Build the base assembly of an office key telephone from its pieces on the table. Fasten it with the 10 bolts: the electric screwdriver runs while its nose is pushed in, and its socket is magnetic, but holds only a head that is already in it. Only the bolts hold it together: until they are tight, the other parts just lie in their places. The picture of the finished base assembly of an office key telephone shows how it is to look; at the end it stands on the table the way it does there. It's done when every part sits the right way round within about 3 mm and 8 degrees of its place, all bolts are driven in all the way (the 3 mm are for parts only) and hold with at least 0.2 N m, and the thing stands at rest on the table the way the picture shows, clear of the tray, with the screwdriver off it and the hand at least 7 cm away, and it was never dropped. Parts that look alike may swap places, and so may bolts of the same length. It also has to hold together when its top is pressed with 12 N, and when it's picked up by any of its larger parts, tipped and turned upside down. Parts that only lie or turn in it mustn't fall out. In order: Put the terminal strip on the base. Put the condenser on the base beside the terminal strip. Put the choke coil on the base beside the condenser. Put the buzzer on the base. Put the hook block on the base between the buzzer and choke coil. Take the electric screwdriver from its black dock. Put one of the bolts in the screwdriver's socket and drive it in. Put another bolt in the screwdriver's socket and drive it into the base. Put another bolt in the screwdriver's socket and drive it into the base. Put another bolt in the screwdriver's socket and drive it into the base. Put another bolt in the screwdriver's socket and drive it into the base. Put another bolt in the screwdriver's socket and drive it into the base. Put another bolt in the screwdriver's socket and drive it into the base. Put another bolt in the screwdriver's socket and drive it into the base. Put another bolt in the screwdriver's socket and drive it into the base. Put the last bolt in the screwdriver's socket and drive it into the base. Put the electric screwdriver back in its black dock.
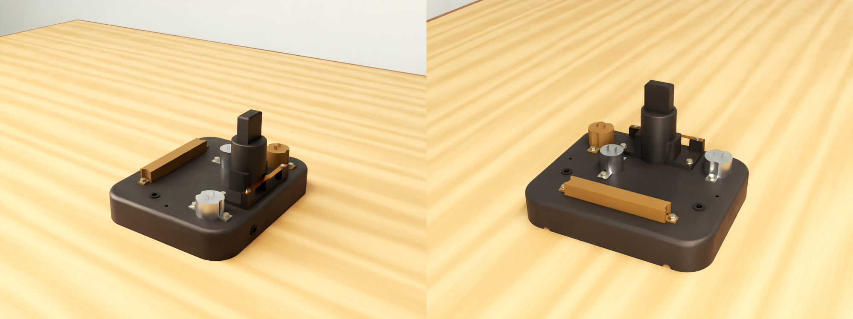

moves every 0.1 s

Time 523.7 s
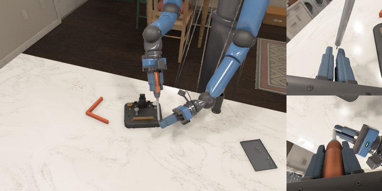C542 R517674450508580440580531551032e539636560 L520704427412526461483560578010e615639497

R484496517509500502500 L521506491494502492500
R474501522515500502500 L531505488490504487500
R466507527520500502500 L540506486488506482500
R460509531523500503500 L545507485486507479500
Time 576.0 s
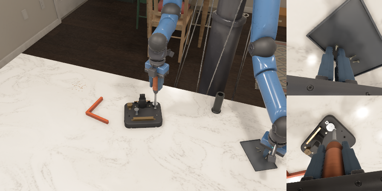C542 R517686470500600500583500444032e537632547 L635726404513598515424500565010e621632465

R501504499
R502504499 L499503501500500500500
R501505500
R500505500
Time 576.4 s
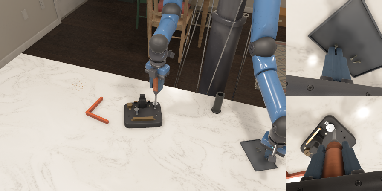C542 R518687470500600500583500444032e538631547 L635726403513598514424501565001e621632465

hold
R500504499
R501504500
R501504500
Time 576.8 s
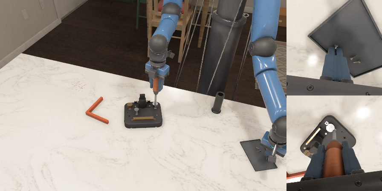C542 R518688470500600500583500444032e538631546 L635726403513598514424501565001e621632465

L499501502
R500504500 L499498502
L493494504501502502500
L486491505500504505500
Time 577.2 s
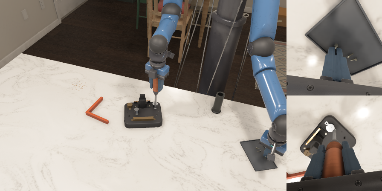C542 R518688470500600501583500444032e538632547 L633725404511598514426499567001e621633467

L475491510499506509500
R500504501 L465492514499509512500
L457495517498511514500
L452497518497512516500
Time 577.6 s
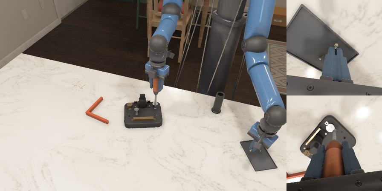C542 R518688470500600500583500444032e538632547 L617722411495599511437488577001e618636478

R500504500 L450497519496513517500
L450497521495513518500
L450496520495513518500
L451495518494513517500
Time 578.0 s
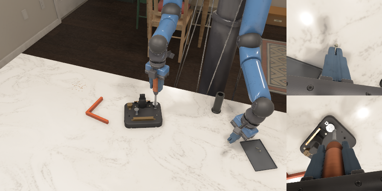C542 R518688470500600500583500444032e537632547 L598720419474596508455481587001e617638490

L452494517493512517500
L452493517492511517500
L450494518491511516500
R500504501 L449495519491512516500
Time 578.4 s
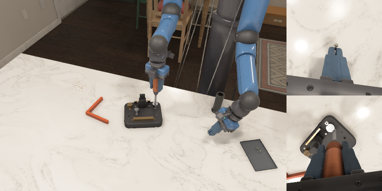C542 R518688470500600500583500444032e538632547 L577717427453588504476483596001e617639499

L449494519490511517500
L451494519490510517500
L452494519489510516500
L452495519488509516500
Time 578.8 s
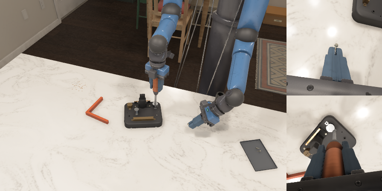C542 R518688470500600500583500444032e538632547 L553715437432573500497497600001e619639504

L452495518487509516500
R500504501 L452495519487508516500
L453495518487507515500
L455496517487507514500
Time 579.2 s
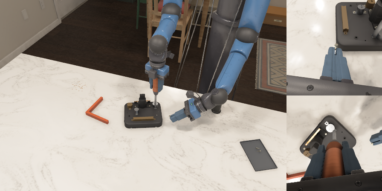C542 R518688470500600500583500444032e538632547 L532712445417555497508517598001e620639504

L462499514489505512500
R500504500 L471502510491504509500
L482506506495502506500
L490509502498501503500
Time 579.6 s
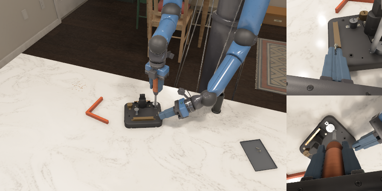C542 R518689470500600500584500445032e538632547 L521714450410544496510529595001e617639499

L496511501
L498510499
L499508500
L500505500
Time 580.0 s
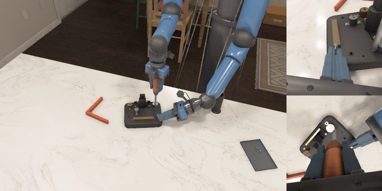C542 R518688470500600500583500444032e538632547 L520717450410544496510529595001e614639496

hold
hold
hold
hold
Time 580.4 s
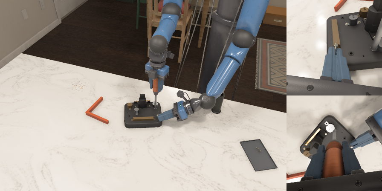C542 R518688470500600500583500444032e538632547 L520717450410543496510529595001e614639496

hold
hold
hold
hold
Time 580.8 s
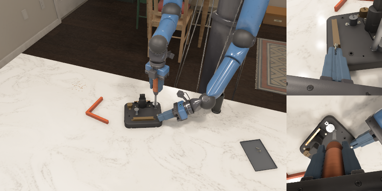C542 R518688470500600500583500444032e538632547 L520717450410543496510529595001e614639496

hold
hold
hold
hold
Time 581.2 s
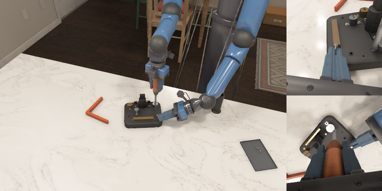C542 R518688470500600500583500444032e538632547 L520717450410543496510529595001e614639496

hold
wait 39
R500503501
R501500501
R501497501
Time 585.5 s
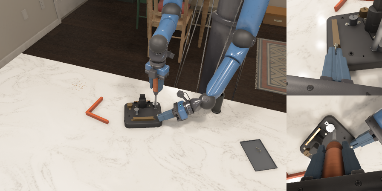C542 R518688470500600499583500444032e538632547 L520717450410543496510529595001e614639496

R501495501
R500492500
R500490500
R500490500 L500503500
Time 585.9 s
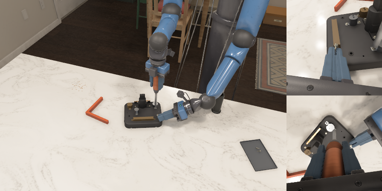C542 R518685470500600499583500444032e538632547 L520717450410543496510529595001e614639496

R500491499 L500500500
R499489496497500499500 L500495498499499499500
R499485492491500499500 L500488493497498500500
R498482489485500498500 L500482486493495502500
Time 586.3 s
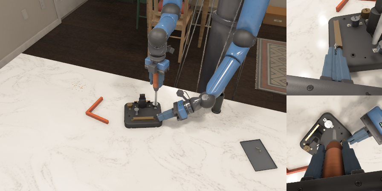C542 R518681469501600496583497444032e538632549 L520715449410544495509530595001e615639498

R498481484479500497500 L501479476488492503500
R497480479475500497500 L500479468484489505500
R497481477474500497500 L499481464482488506500
R497484477476500497500 L499487468484489505500
